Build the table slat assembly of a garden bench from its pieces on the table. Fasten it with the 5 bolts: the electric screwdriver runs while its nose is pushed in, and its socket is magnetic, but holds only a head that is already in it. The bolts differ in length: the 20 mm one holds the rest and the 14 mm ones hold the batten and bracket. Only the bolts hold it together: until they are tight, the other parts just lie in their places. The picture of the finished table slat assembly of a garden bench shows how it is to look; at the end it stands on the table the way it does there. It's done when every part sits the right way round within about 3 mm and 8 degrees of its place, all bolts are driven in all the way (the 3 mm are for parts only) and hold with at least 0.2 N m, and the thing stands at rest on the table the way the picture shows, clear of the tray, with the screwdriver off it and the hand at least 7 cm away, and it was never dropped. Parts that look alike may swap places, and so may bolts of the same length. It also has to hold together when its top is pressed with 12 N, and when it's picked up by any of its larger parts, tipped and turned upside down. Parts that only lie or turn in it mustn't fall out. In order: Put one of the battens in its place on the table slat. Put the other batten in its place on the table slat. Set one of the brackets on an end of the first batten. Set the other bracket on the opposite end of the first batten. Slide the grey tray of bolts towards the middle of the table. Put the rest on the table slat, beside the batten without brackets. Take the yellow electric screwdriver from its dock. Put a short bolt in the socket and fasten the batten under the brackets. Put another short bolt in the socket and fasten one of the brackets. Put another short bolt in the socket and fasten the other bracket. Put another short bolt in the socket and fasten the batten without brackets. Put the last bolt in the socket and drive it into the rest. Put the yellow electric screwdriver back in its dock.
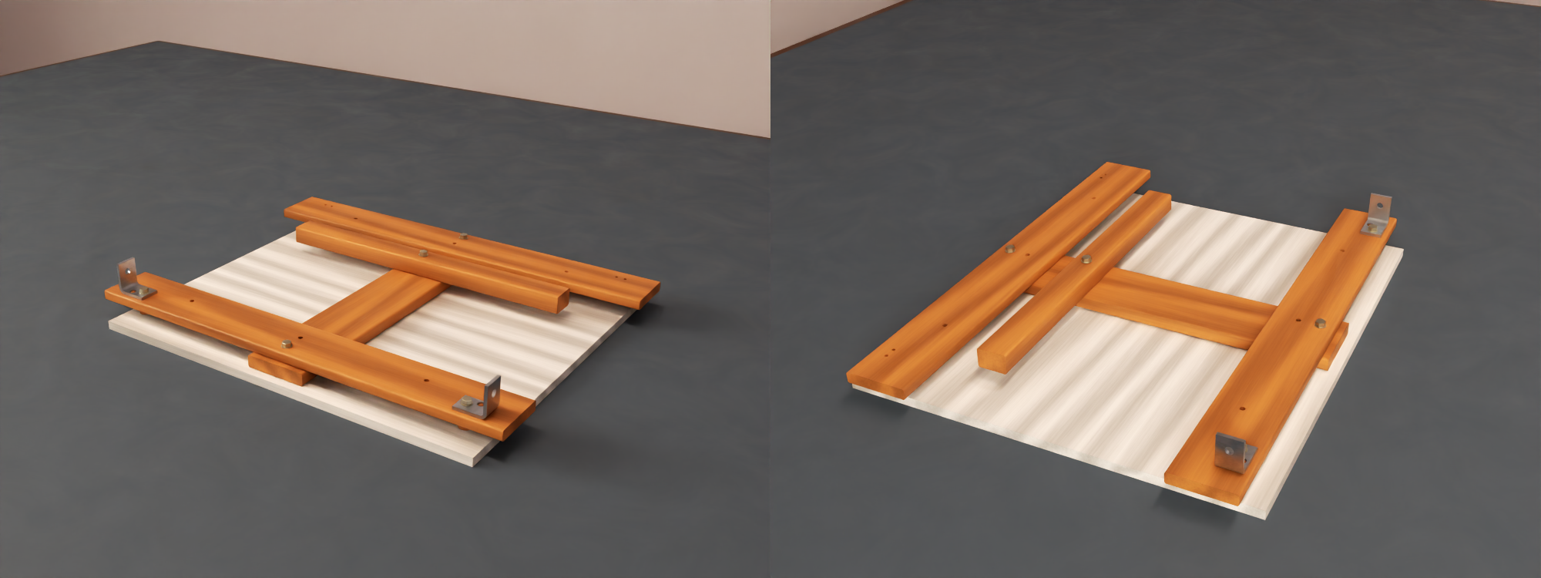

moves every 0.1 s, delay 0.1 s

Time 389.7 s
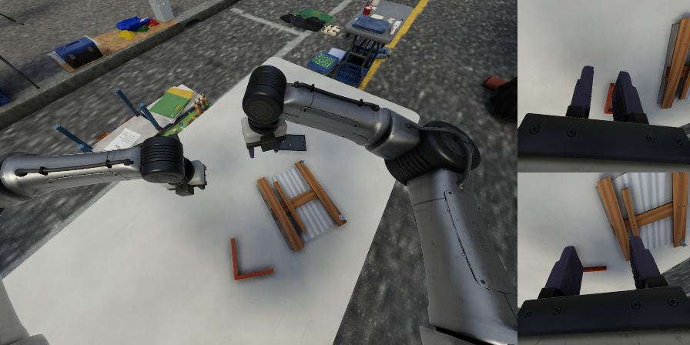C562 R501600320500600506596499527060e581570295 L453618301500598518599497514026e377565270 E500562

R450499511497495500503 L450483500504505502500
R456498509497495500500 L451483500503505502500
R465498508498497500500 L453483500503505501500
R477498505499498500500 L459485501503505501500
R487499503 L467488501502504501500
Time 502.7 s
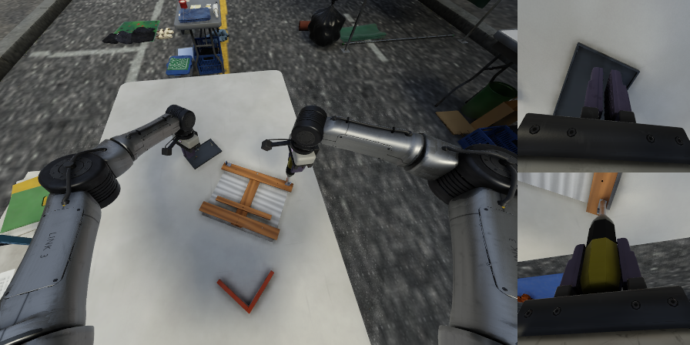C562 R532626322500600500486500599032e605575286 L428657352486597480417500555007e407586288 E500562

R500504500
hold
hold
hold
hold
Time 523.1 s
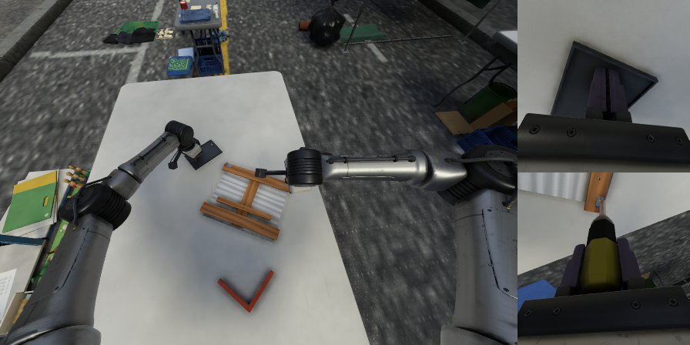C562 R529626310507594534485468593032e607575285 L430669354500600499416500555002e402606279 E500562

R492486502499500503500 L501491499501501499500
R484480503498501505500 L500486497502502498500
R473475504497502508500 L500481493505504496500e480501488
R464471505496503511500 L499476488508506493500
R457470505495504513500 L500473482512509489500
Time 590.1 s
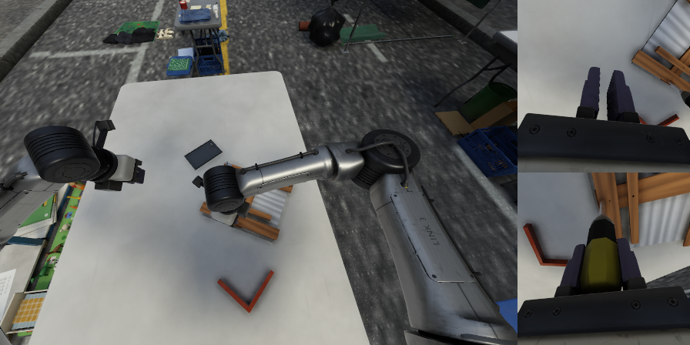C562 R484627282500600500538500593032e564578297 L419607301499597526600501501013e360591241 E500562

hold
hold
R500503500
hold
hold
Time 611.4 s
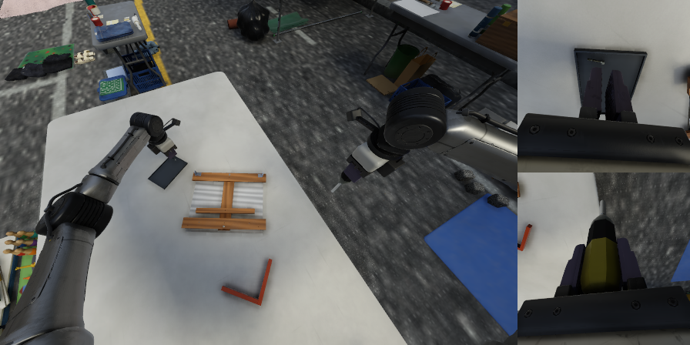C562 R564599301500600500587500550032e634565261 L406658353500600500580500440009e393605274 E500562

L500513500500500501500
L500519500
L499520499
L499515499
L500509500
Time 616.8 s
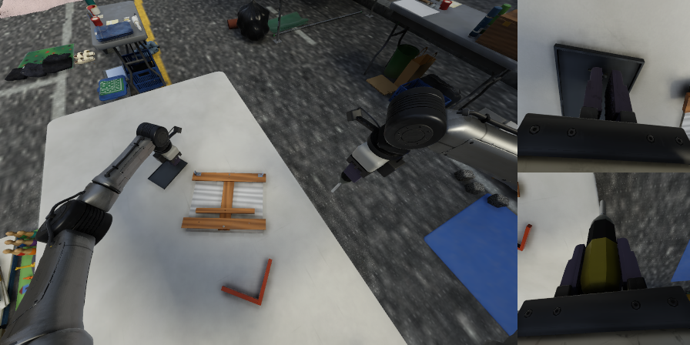C562 R564598301500600500587500550032e634565261 L408664349499600501591501459009e391609270 E500562

L497496503500464500500
L496496503500463500500
L495495503500463500500
L495495503500463500500
L496496503500463500500
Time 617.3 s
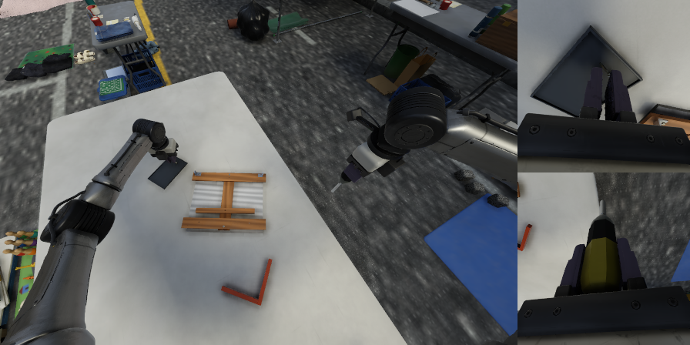C562 R564598301500600500587500550032e634565261 L406662350499600500599501515009e392610271 E500562

L497496504500464500500
L497496504500466500500
L496496503500470500500e501497502
L497496502500477500500
L498497502500485500500
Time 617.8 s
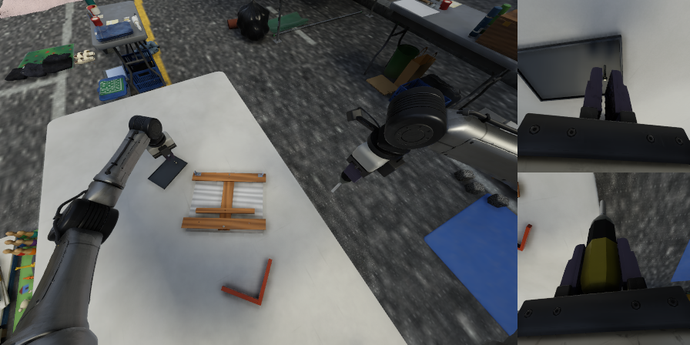C562 R564598301500600500587500550032e634565261 L404660352499600500568501573009e394610272 E500562

L500499501500491500500
hold
L500500500
hold
hold
hold
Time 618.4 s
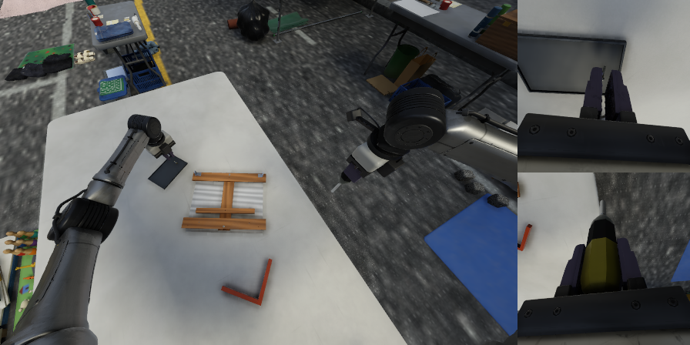C562 R564599301500600500587500550032e634565261 L404659352499600500560501580009e394610272 E500562

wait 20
L500501500
L500504500
L501508501
L502513501
L502515501501501499500
L501516500
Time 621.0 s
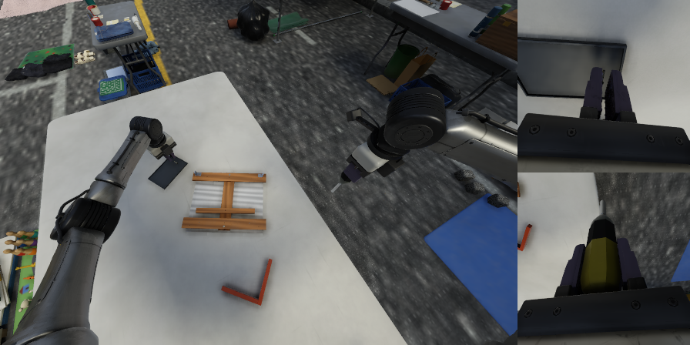C562 R564599301500600500587500550032e634565261 L404662353499600500560501580009e396611272 E500562

L500515500
L500511500
L501506501
L501503501
hold
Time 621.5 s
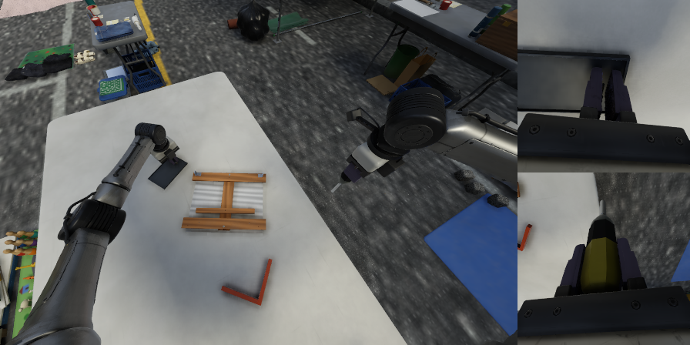C562 R564599301500600500587500550032e634565261 L405669353500600500561500580009e398613272 E500562

hold
L500500500500500500491
hold
hold
hold
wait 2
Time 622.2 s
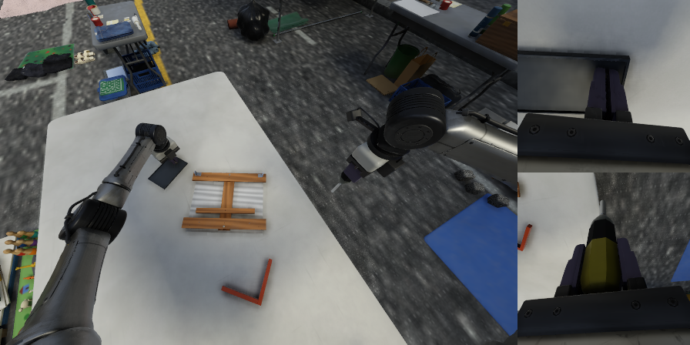C562 R564599301500600500587500550032e634565261 L405669353500600500561500580002e398613272 E500562

hold
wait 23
Le496494501
Le494490502
Le493488503
hold
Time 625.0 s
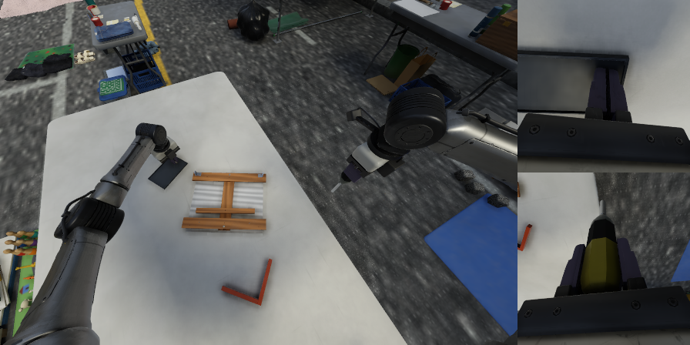C562 R564599301500600500587500550032e634565261 L405669353500600500561500579002e396611273 E500562

Le497494501
hold
hold
hold
hold
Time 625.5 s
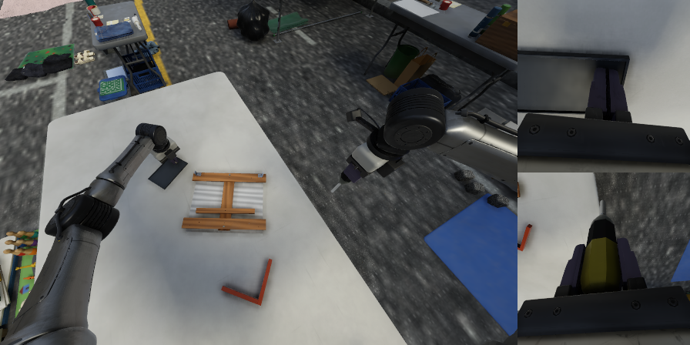C562 R564599301500600500587500550032e634565261 L405669353500600500561500580002e395609273 E500562

hold
R499497500500499501500
R496494499500498503500 L500497500
R490489499501497506500 L501493500
R483482497502494511500 L504487499500500499500
R477475496502491516500 L510482496499499498500
R472468495503488520500 L518478492497498496500
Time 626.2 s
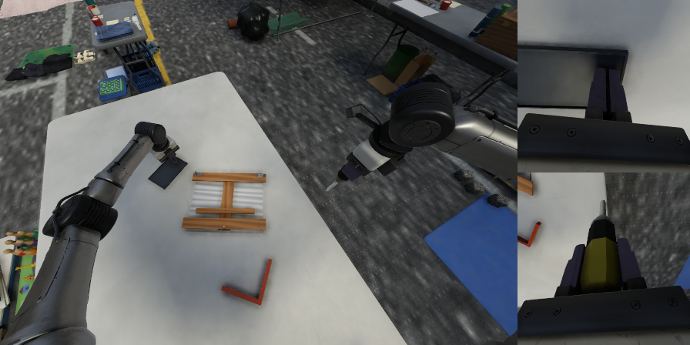C562 R559593300488599501582510556032e634564261 L406666352501600500560499580002e393608272 E500562

R470466495504488521500 L527477488495498494500
R473469496504489519500 L535477484494497492500
R478475497503491515500 L541478480493496490500
R485482497502494510500 L544480478493496490500
R491489498502497506500 L546480479493496490500e501504499
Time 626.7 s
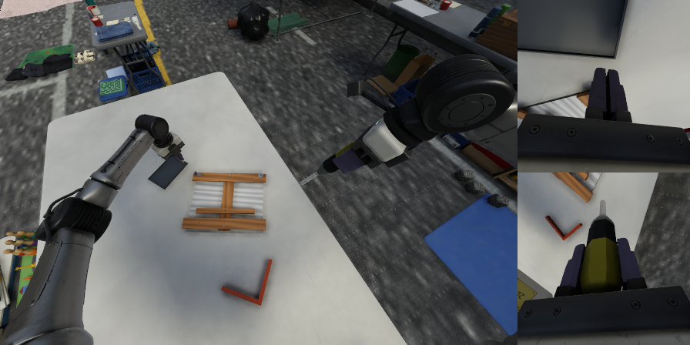C562 R545579298458591501564529571032e634564262 L423654344514599492556499583002e391609271 E500562

R496495500501499503500 L547481478492496489500
L547480478491497489500
L547480478491497489500
L548479479492496489500
L547481478492496490500
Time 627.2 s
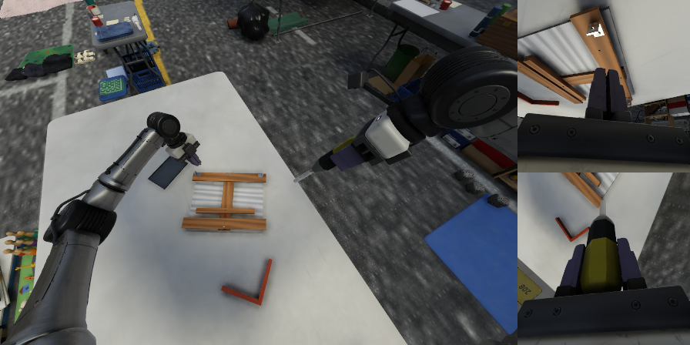C562 R544577297455589501562531572032e633564262 L447643333532593480550501586002e395612271 E500562

L547482477491496490500
L547483477491497490500
L547483478491497489500e515510503
L547484478491497490500
L547483478491496490500
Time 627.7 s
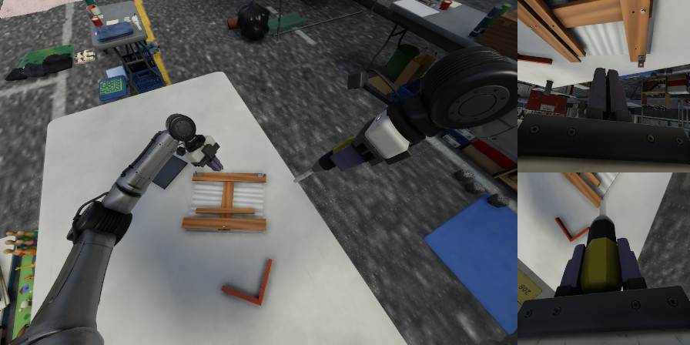C562 R544577297455589501562531572032e633564262 L469635323548583471546505589002e400616272 E500562

L547483478491497490500
L546484478490497490500
L546485478490497490500
L546487479491497490500
R500500500 L546488479491498491500
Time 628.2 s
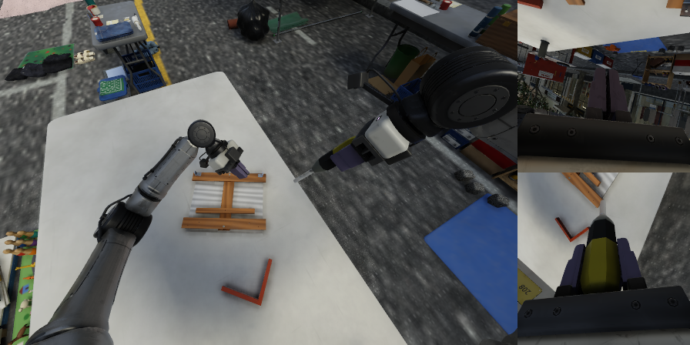C562 R544577297455589501562531572032e633564262 L493626311563568461542513590002e411623273 E500562

R499502500 L544490479491498492500
R498504500 L540493481493498493500
R497504500 L534497483495498494500
R497504500 L527499487496499496500
R498503500 L519500491
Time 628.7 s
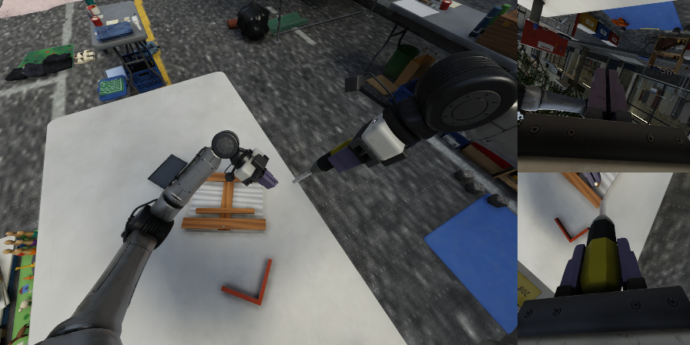C562 R543578297455589501562531572032e633564263 L515622301572553456541519589002e424629272 E500562

L512500495
L506500498
hold
L501500500
R500499501 L500500500
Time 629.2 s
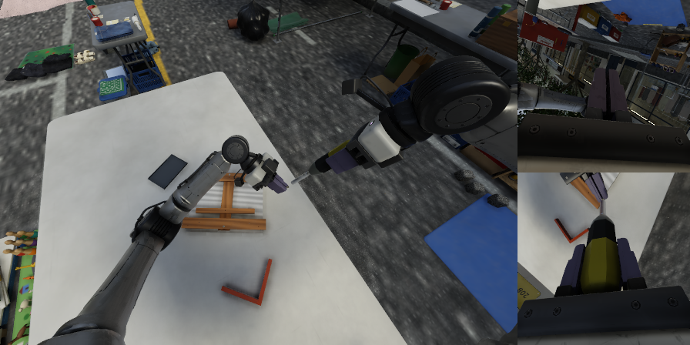C562 R543579297455589501562531572032e633565263 L521622298573551455541520589002e428631272 E500562

hold
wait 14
L501499500
L501497501
L502494502
L503490502
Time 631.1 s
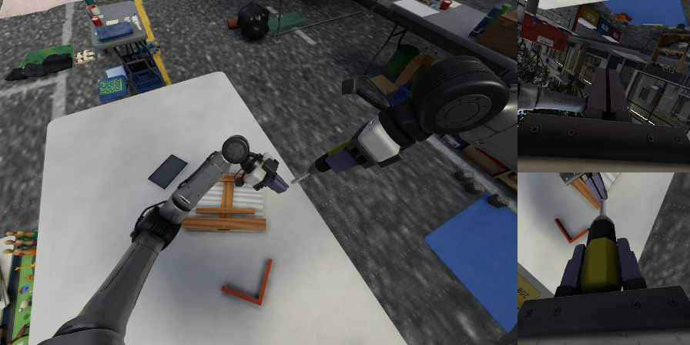C562 R542579298455589501562531572032e633565263 L521621299573551455541520589002e428630273 E500562

L504489502
L504491501
L503493501
L501495501
L501497501
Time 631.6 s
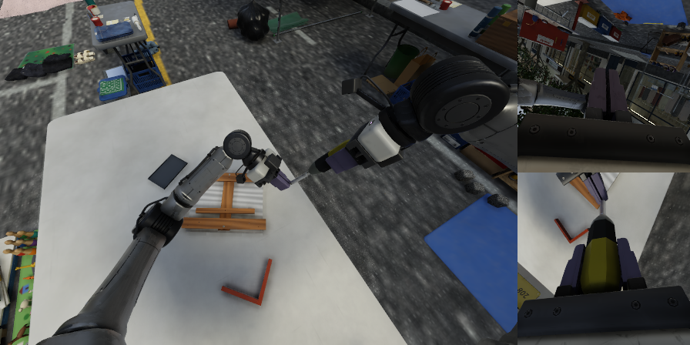C562 R542579298455589501562531572032e633565263 L523617299573551455541520589002e430628274 E500562

hold
hold
L500500500
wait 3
L500499500
L501498500
L501497500
L502495500
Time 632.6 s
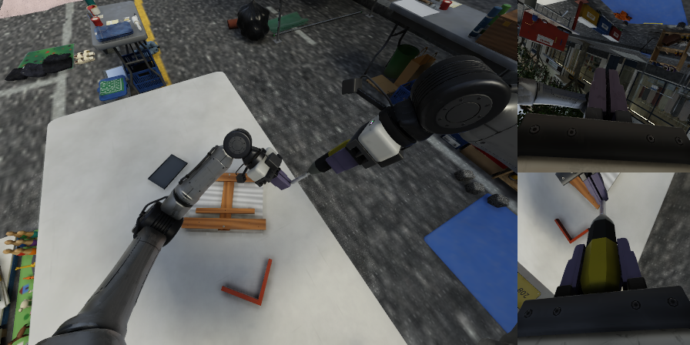C562 R542579298454589501562531572032e633565263 L523616299573551455541520589002e430628275 E500562

L502495500
L503495500
L503495500
L502496500
hold
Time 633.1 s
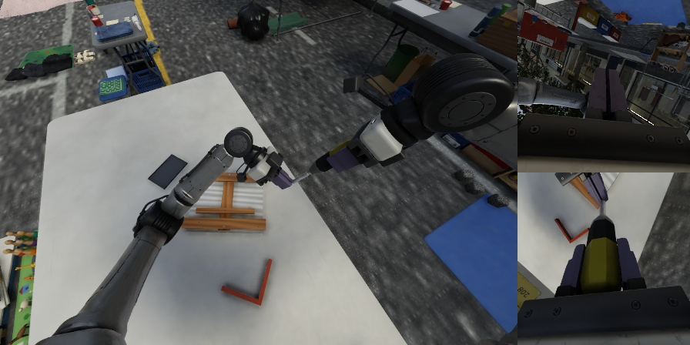C562 R543579298455589501562531572032e633565263 L523615299573551455541520589002e431627276 E500562

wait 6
L501498500500500499514
L501498500500500499511
hold
hold
hold
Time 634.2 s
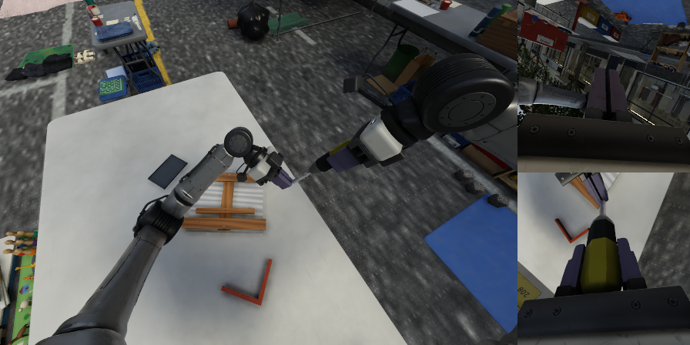C562 R543579298455589501562531572032e633565263 L523615299573551455541520589006e431627276 E500562

hold
hold
hold
hold
hold
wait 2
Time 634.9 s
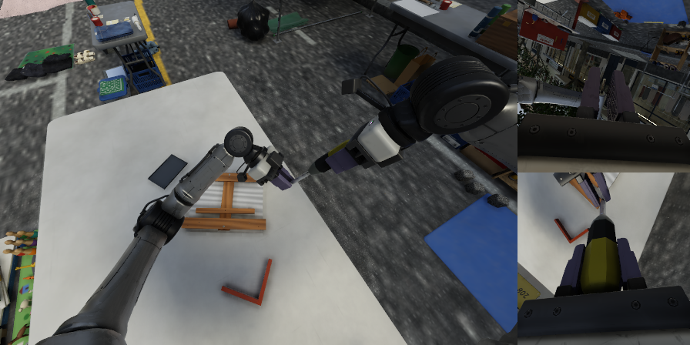C562 R542579298455589501562531572032e633565263 L524615299573551455541520589013e431627276 E500562

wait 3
R501497500 L498500501
R501496500 L494499503
R498496500500499500500 L486498507
R494497499500499499500 L479498510502500500500
R484502499501498497500e489494512 L469498510506502501500
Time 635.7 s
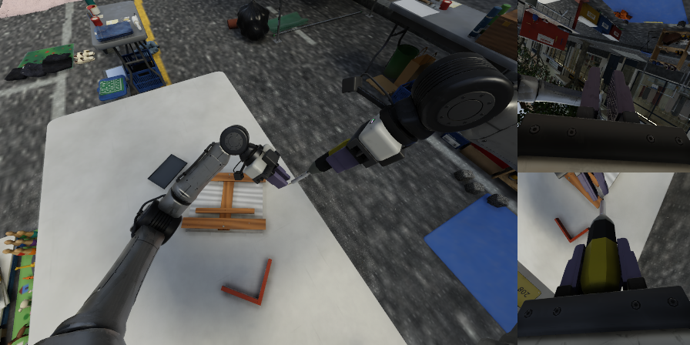C562 R542578297455589501562530573032e632564264 L518614302574551455541519589013e427626275 E500562

R475509499502496495500 L462497507510504503500
R465515498502495494500 L455497505516506504500
R459519498502494493500 L450497502521509505500
R456522497502494492500 L448498500524511507500
R456523497502494492500 L448497499525513508500
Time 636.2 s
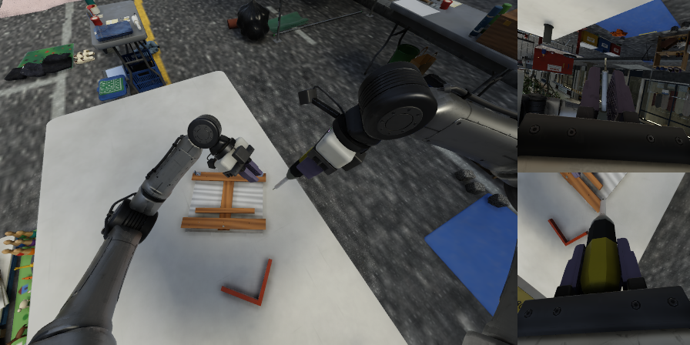C562 R526584297465594500559522578032e621562275 L498612303565566463550499587013e414622275 E500562

R455522497502494492500 L447497499525514509500
R455522498501494492500 L446498499524515509500e457475487
R455521498501493492500 L446498499523515510500e453468485
R455522497501493493500 L446497499522516511500
R455523497501494492500 L446497499522516512500e456467481
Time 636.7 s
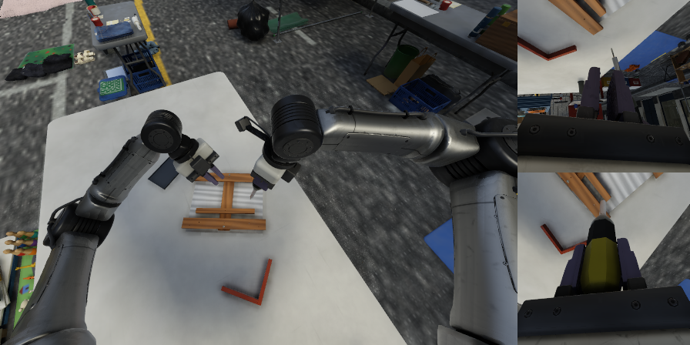C562 R501599295481598500551510585032e591564292 L467612303543589485574474562013e388608268 E500562

R455521498501494492500 L446496498521517513500
R456521498501493492500 L445496498520518514500
R457522497501493493500 L446495499518518515500
R462523497501494494500 L447495499517518516500
R468522498500496495500 L448494499517518516500
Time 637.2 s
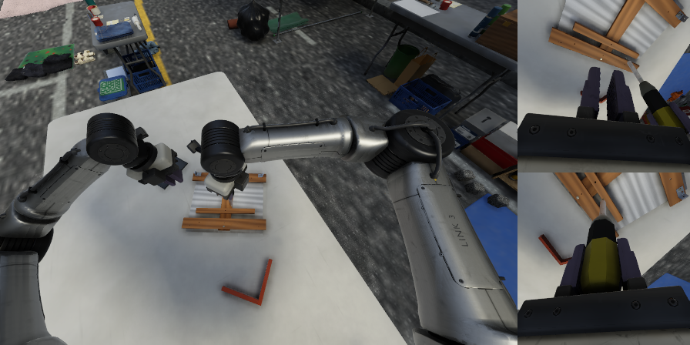C562 R478611294495600500542502591032e562566297 L439610302518598508595480526013e369595254 E500562

R478520499500497496500e470505500 L452495499515517515500
R486516500500498497500 L458496499512514514500
R494512500 L470497500508510511500
R499508500 L481499500505507507500
R501502501 L491499500503504504500
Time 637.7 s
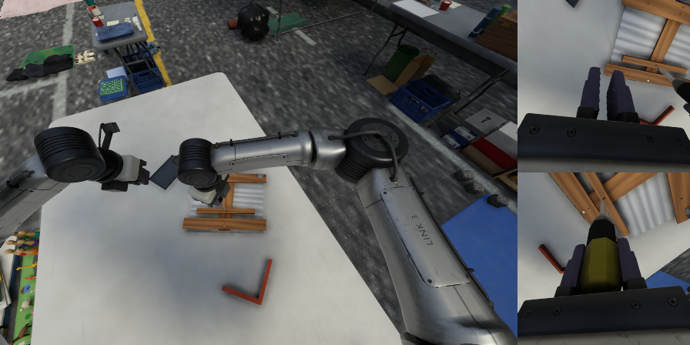C562 R471621293500600499539501592032e553571297 L420609301501597525600499501013e359588241 E500562

hold
hold
R500499500
L500500501
hold
hold
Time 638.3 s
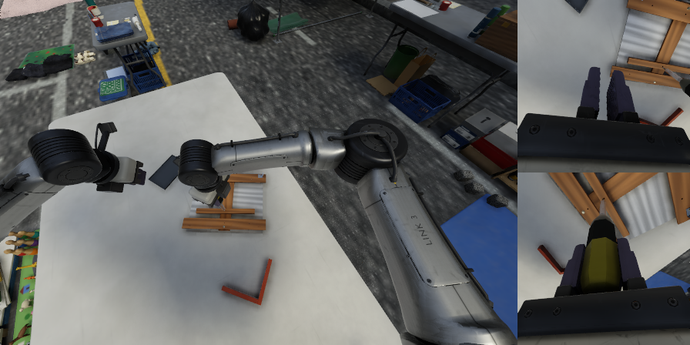C562 R471621293500600499539501592032e553571297 L419609301500597526600500500013e359588240 E500562

hold
hold
hold
hold
hold
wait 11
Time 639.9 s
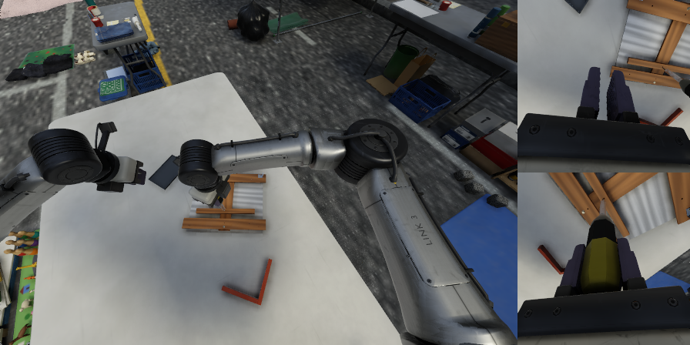C562 R471621293500600499539501592032e553571297 L419609301500597526600500500013e359588240 E500562

R500500501
R501501501
hold
R501501500
hold
hold
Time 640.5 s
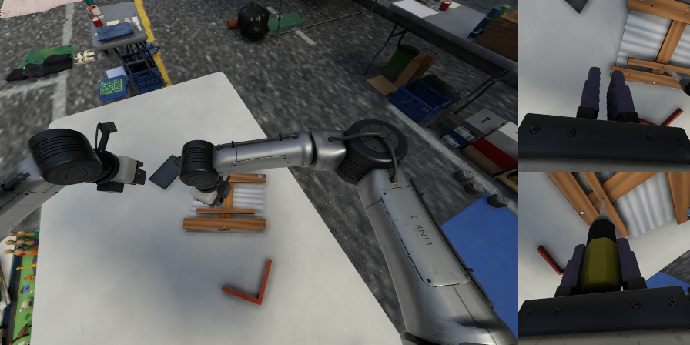C562 R472622293500600499539501592032e553571297 L419609301500597526600500500013e359588240 E500562

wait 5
R500500501
R500501501
R500502501
R500502500
R500502500
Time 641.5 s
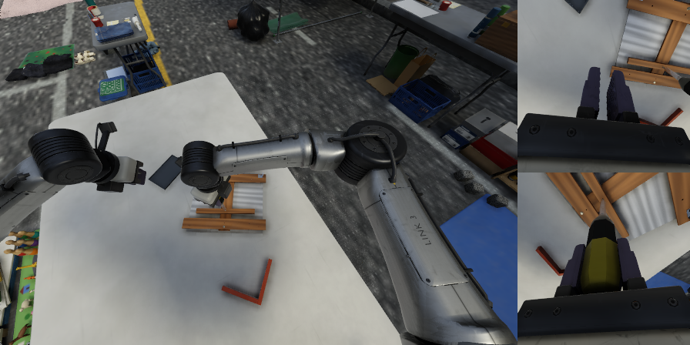C562 R472623294500600499539501592032e553572297 L419609301500597526600500500013e359588240 E500562

R500502500
hold
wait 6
R500501500
R500503500
R500504500
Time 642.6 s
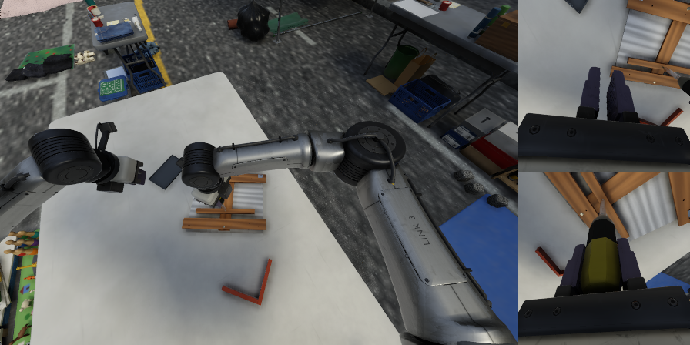C562 R472624293500600499539501592032e553572297 L419609301500597526600500500013e359588240 E500562

R500503500
hold
hold
hold
hold
